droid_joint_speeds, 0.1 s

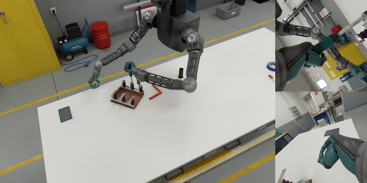R joints 33 20 -17 58 79 -44 8, 706 -186 113, 9 85 -52, 99 -14 -5, 0, tips 18 39 106, 19 50 107, 7 44 70, -10 40 62. L joints 45 37 -67 106 -48 28 13, 476 -93 284, 62 -79 -5, 79 62 3, 0, tips 36 -63 103, 20 -36 69, 5 -35 69, -9 -33 63. Torso joints 385. Base. Camera 1079 1095 1340, -36 -60 -71, -81 59 -8

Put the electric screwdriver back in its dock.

[0.00, 0.00, 0.00, 0.00, 0.00, 0.00, 0.00, 1.00, 0.000, 0.000, 0.000, 0.000, 0.000, 0.000, 0.000, 0.000, 0.000, 0.000, 0.000, 0.000, -0.01, 0.01, -0.01, 0.02, -0.01, -0.01, 0.00, 1.00, 0.000, 0.000, 0.000, 0.000, 0.000, 0.000, 0.000, 0.000, 0.000, 0.000, 0.000, 0.000, 0.000, 0.000, 0.000, 0.00]
